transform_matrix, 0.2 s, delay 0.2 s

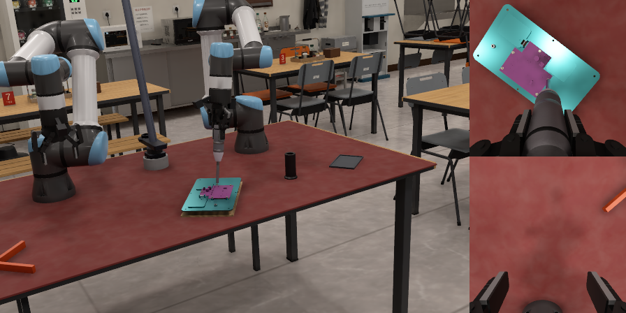R 378 -437 986, 0 -1 -100, 0 -100 1, 81. L 417 77 969, 6 -16 -98, -100 -1 -6, 36. Camera 1955 -728 1427, -83 47 -30, 50 86 -6
right matrix: 1.000 0.001 -0.004 0.378 0.001 -1.000 -0.007 -0.437 -0.004 0.007 -1.000 0.986; gripper: 0.081
left matrix: -0.003 -0.998 0.065 0.417 -0.987 -0.007 -0.161 0.077 0.161 -0.064 -0.985 0.969; gripper: 0.036

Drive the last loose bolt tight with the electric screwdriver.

left matrix: -0.003 -0.998 0.065 0.417 -0.986 -0.008 -0.169 0.076 0.169 -0.064 -0.984 0.966; gripper: 0.000
